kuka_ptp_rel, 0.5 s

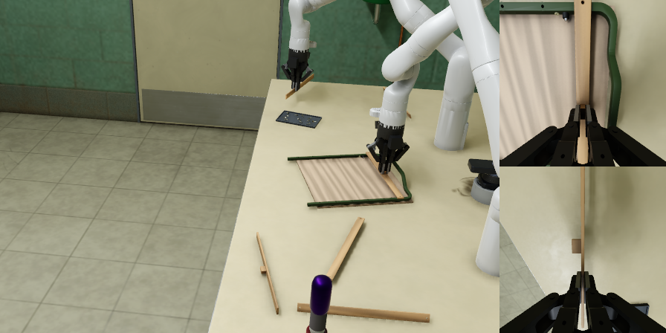R joints -18 55 25 68 -24 62 -66, 596 -624 69, 1 1 -100, -94 35 -1, 3. L joints 63 40 7 105 -7 36 23, 300 -56 46, 0 0 -100, -96 -27 0, 7. Camera 543 1535 884, 9 -87 -48, -99 -12 3

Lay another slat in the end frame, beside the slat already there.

R: PTP_REL {A1 0.11, A2 -9.23, A3 -7.51, A4 13.38, A5 0.03, A6 -3.35, A7 15.97}
R: GRIP(0.0)
L: GRIP(25.9)
